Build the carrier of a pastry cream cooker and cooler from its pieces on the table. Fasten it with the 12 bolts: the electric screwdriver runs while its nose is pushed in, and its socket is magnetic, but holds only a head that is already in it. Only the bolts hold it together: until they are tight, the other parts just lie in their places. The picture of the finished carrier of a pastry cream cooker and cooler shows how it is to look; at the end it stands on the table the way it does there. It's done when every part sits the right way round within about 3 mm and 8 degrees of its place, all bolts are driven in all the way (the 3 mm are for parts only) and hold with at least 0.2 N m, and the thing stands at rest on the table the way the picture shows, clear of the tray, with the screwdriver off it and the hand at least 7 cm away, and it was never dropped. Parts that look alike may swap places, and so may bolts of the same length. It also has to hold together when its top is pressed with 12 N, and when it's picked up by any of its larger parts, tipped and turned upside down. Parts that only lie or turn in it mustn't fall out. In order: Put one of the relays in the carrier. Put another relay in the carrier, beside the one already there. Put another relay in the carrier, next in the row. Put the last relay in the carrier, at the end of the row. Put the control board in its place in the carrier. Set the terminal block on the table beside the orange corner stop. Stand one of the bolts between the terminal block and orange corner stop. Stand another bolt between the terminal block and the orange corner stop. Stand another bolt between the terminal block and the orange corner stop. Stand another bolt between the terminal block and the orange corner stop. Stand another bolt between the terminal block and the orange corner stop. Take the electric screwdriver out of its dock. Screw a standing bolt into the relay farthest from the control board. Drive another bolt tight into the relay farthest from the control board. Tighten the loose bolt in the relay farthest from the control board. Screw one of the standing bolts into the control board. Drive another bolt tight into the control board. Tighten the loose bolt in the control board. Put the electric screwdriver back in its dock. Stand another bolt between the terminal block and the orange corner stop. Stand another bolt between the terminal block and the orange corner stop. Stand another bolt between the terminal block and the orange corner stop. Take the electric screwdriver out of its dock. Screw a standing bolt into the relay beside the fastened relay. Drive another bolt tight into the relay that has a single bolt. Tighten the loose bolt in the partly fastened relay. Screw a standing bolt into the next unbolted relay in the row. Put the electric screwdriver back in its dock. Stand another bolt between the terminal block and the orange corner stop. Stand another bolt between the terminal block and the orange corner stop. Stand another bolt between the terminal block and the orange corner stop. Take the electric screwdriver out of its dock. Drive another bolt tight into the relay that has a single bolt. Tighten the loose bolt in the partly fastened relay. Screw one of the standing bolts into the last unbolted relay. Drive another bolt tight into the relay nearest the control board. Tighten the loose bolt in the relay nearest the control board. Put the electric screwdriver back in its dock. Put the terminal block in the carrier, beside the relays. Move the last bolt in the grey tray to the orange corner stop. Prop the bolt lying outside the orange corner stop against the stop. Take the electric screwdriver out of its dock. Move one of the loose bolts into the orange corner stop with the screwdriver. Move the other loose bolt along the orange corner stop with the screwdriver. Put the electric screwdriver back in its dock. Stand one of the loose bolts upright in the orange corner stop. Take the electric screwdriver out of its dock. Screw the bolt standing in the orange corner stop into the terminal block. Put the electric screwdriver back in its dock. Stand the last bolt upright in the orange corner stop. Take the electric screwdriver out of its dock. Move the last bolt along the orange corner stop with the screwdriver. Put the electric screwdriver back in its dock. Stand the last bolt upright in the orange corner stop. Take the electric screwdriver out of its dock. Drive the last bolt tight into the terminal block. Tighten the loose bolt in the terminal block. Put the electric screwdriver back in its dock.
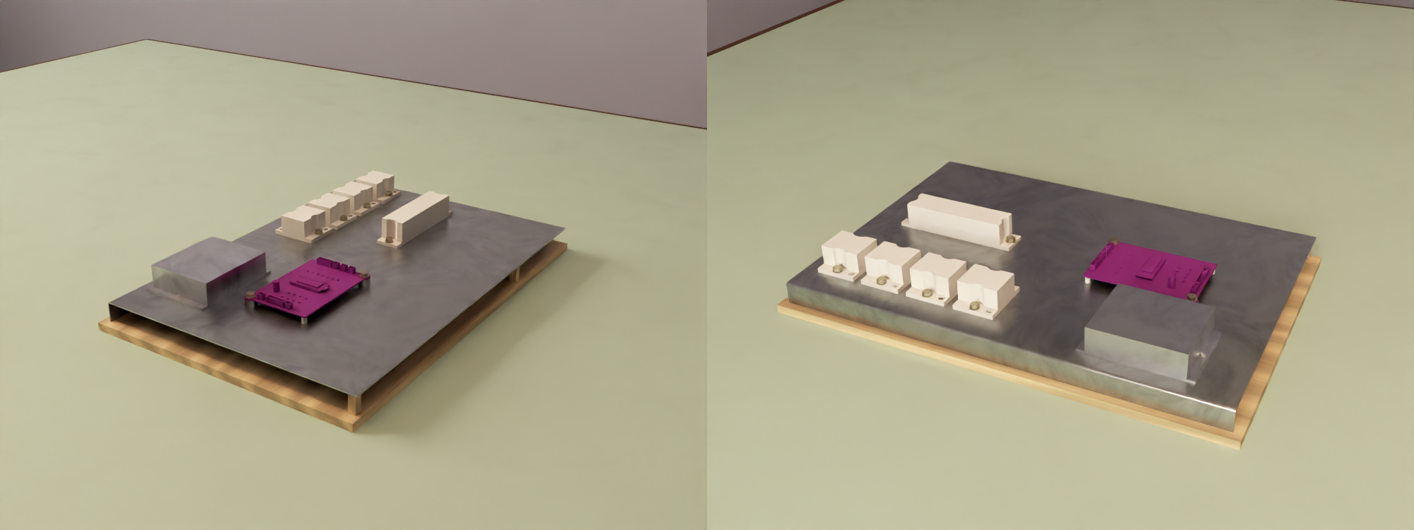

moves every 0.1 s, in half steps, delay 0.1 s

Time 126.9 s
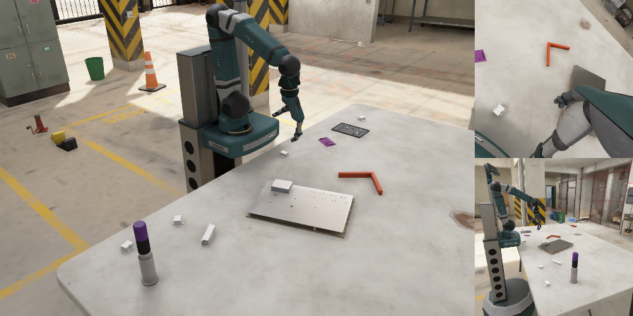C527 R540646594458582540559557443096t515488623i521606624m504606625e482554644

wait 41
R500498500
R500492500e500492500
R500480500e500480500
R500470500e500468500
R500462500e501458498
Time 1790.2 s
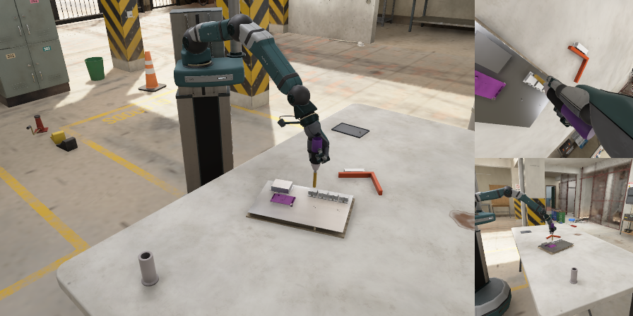C527 R562654537493551415572562531000t572592578i522548584m505541572e502562632

R502486502
hold
hold
R500498502500500500500
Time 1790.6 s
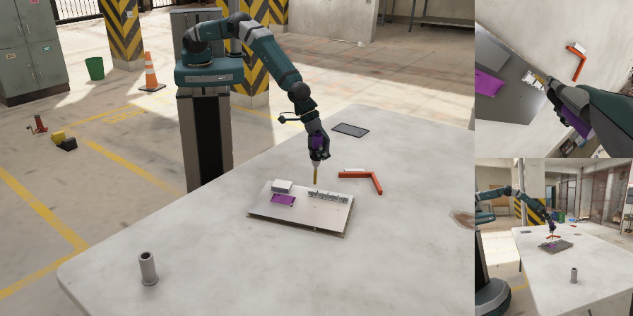C527 R562652537492552415572562531000t572592578i522548584m505541572e502561632

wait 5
R502498502
hold
hold
hold
hold
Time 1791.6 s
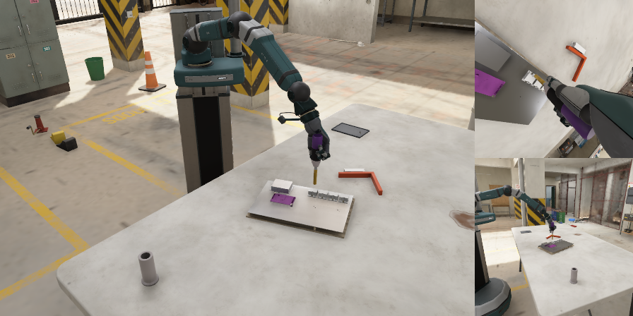C527 R562652537493551414572562531000t572592578i522548584m505541572e502560632

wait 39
R486494500502502500500
R462488498502506500500
R436480495500508500500
R417474496500512500500
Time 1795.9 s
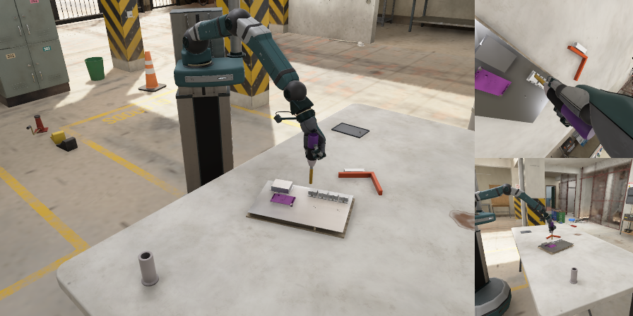C527 R554650536490551415573563529000t572592578i522548584m505541572e499555632

R407472497502514500500
R405474496502514500500
R406476494502514500500
R405476496502514500500
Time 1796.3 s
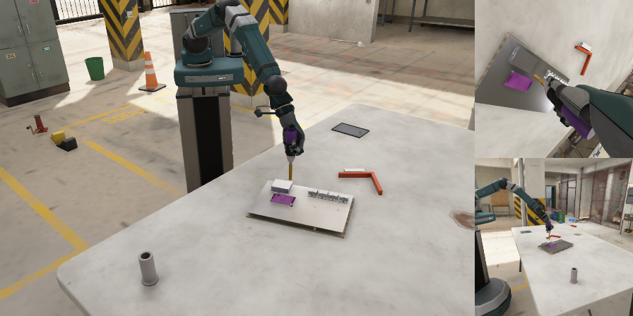C527 R534644536481551416575562521000t572592578i522548584m505541572e490544633

R403476498502514500500
R401474498500514500500
R399474497502516500500
R401472500502516500500
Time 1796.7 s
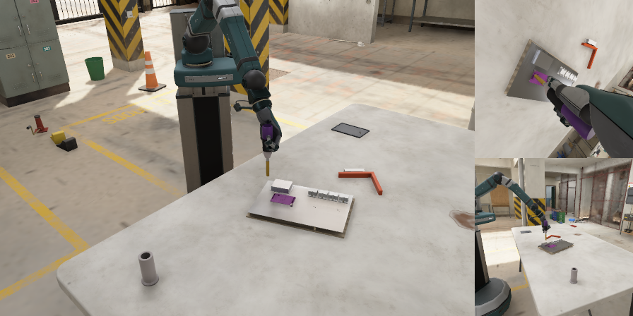C527 R513639535473551419577562513000t572592578i522548584m505541572e480536634

R402472504502516500500
R406474507502516500500
R410476507502514500500
R418478507500514500500
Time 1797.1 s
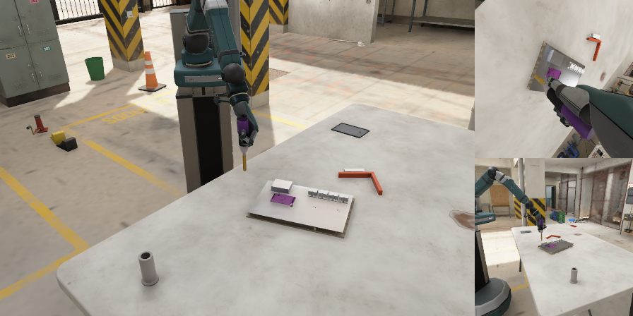C527 R493634537464552422578562505000t572592578i522548584m505541572e472528637

R432482505500512500500
R449488504502510500500
R469492503
R488496502
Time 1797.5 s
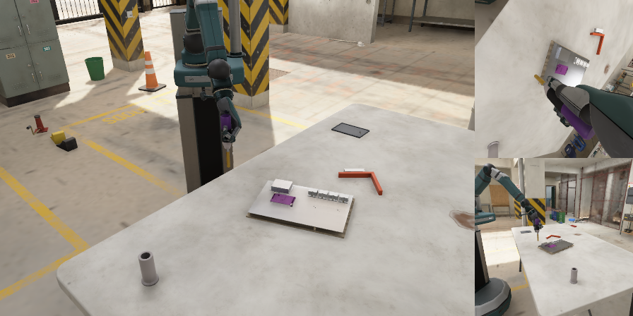C527 R482631538459552425578562500000t572592578i522548584m505541572e467526639

hold
hold
hold
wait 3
B502500499
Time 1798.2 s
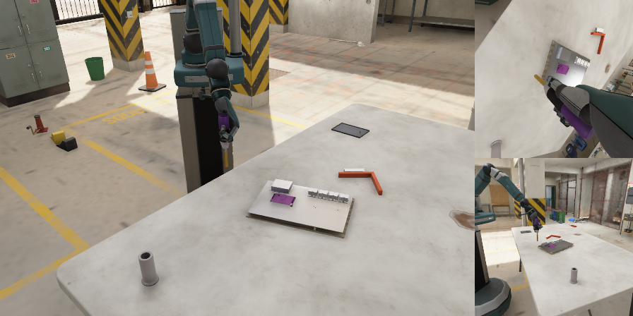C527 R481631538458552425578562500000t572592578i522548584m505541572e467525639

R500498500 B509500498
R496500499500502498500 B520500496
R494502497 B531500494
R493502495 B540500492
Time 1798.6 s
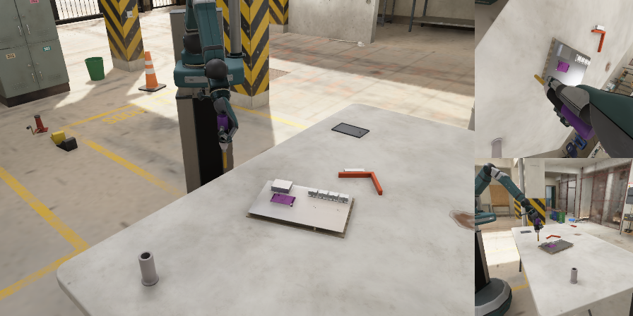C527 R479631534458551425578562498000t572592578i522548584m505541572e466525635

R490500496502502500500 B548500490
R490498499 B555499488
R492500497 B560499487
B564499488
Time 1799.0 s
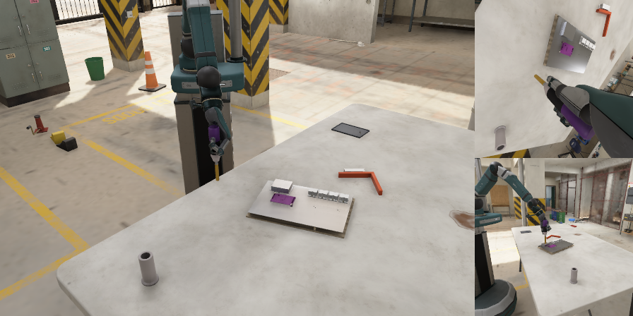C527 R472631512455552427578562495000t572592578i522548584m505541572e463525614

B567499488
R500500500 B567499487
R498500500500502498500 B566499488
R500498502 B563499488
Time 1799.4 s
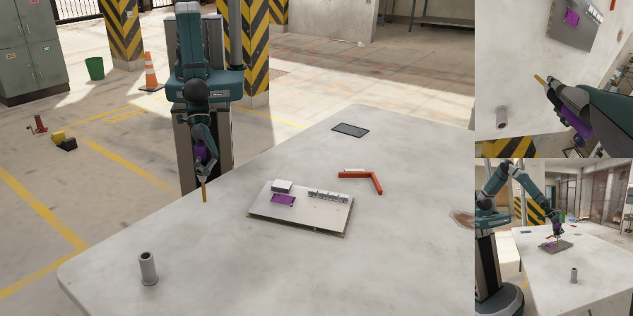C527 R464631483452551429578562492000t572592578i522548584m505541572e460525585

R504496504 B559499489
R506498502 B552500490
R508498502500498500500 B545500492
R508496504 B536500492
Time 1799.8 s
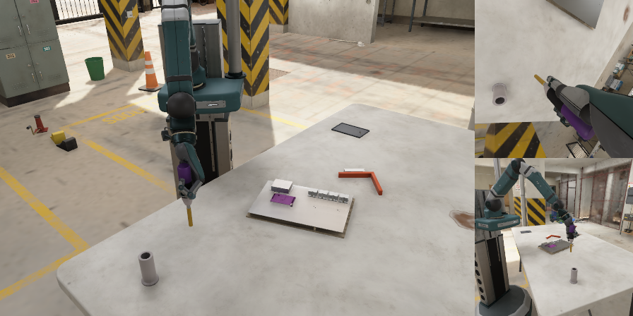C527 R457631457449552431578562489000t572592578i522548584m505541572e456525559

R506496504 B526500494
R510496504502498500500 B516500497
R514496505
R514496505500498500500
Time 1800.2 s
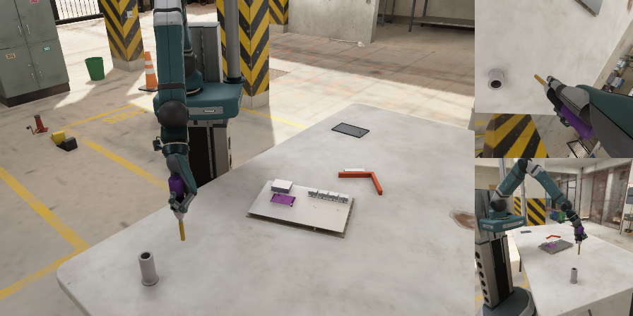C527 R454631444449552432577562489000t572592578i522548584m505541572e454525547

R510496504
R506498502
hold
hold
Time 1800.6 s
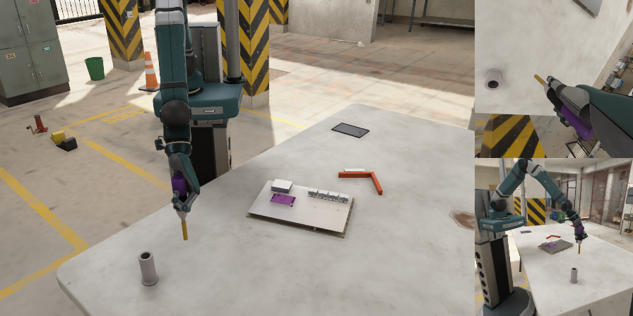C527 R455631445449551431578562489000t572592578i522548584m505541572e454525547

R504498502
R504498500
hold
hold
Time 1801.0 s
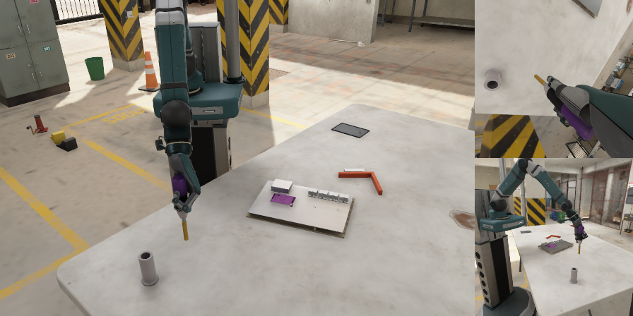C527 R456631445449551431578562489000t572592578i522548584m505541572e454525547

R500498502
hold
hold
R502498500
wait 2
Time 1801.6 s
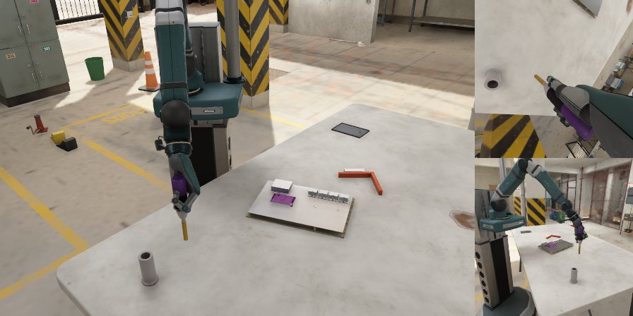C527 R455631445449551431578562489000t572592578i522548584m505541572e454525547

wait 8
R498500502
R476504501500504500500
R448510502502510498500
R424516503502514498500
R408520502502516500500
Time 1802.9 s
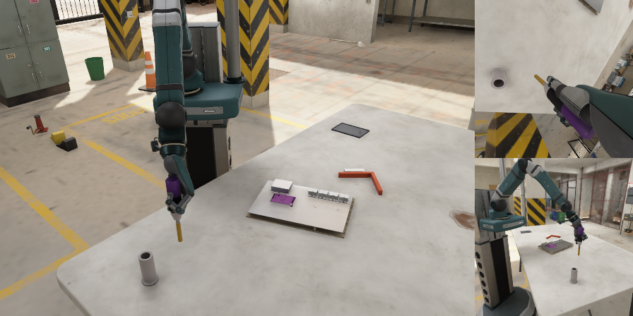C527 R450632445447552433577562487000t572592578i522548584m505541572e452526546

R408518502500516500500
R420516503500516498500
R444522504502512498500
R470524501
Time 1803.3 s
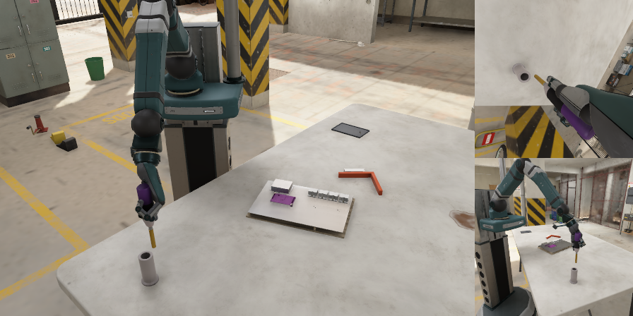C527 R431637445439552440575562477000t572592578i522548584m505541572e445528544

R488514500500502500500
hold
hold
hold
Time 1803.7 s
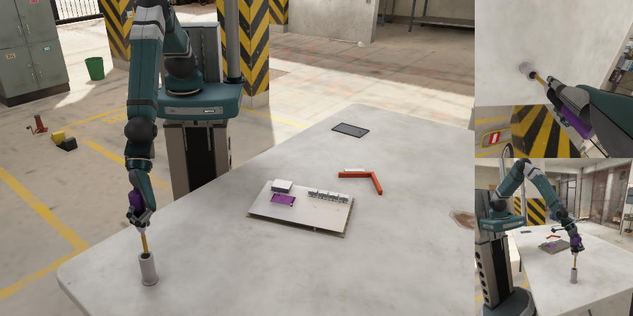C527 R426640445438552442575562476000t572592578i522548584m505541572e443530542

hold
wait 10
R498502502
R494504504
R496508502
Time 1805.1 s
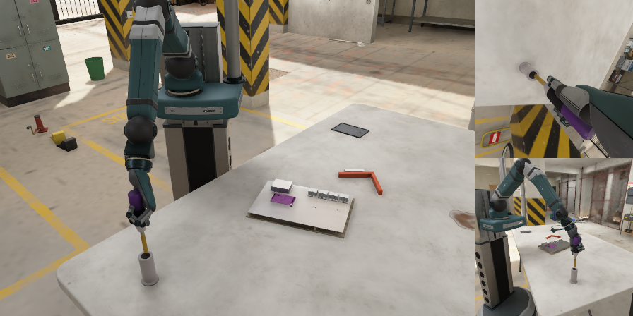C527 R426640446438552442574562475000t572592578i522548584m505541572e443530542

R500510500
R502510500
R502510502
R502510502
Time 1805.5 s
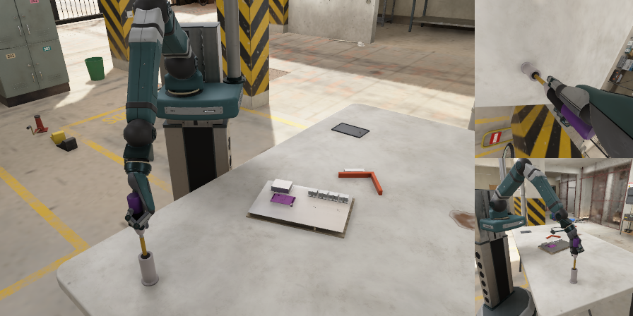C527 R425643446437552442574562475000t572592578i522548584m505541572e443532541

R502508500
R504504500
hold
hold
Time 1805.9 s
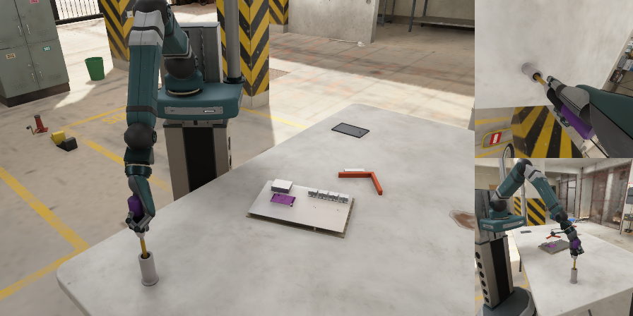C527 R425645446437552442574562475000t572592578i522548584m505541572e443533540

hold
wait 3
R502502500
R502514500
R502526500
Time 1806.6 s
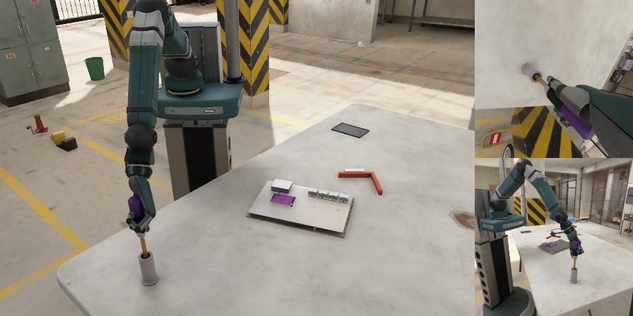C527 R425645446437552442574562475000t572592578i522548584m505541572e443533540

R502532502
R502532502
R502532502
R504532502
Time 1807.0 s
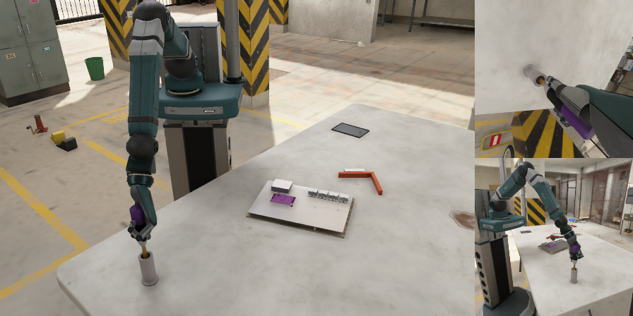C527 R425653446437552442574562475000t572592578i522548584m505541572e442538536

R504530500
R504522502
R502512502
hold
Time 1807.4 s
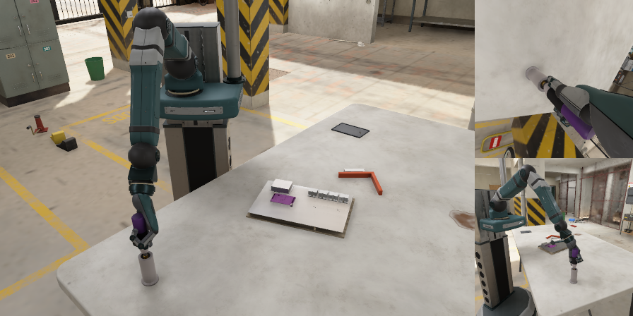C527 R425658446437552442574562475000t572592578i522548584m505541572e442541534

hold
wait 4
R502500500
R502504500
R502508500
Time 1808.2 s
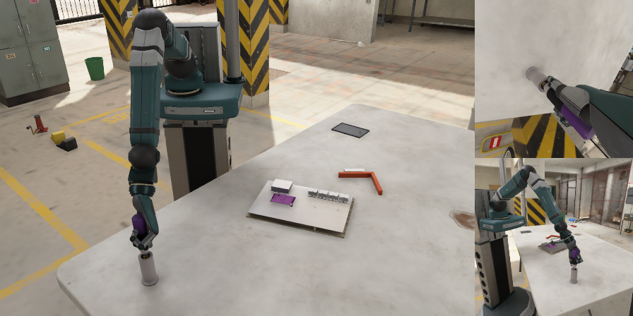C527 R425659446437552442574562475000t572592578i522548584m505541572e442541534

R502510500
R502510500
R502510502
R502510502
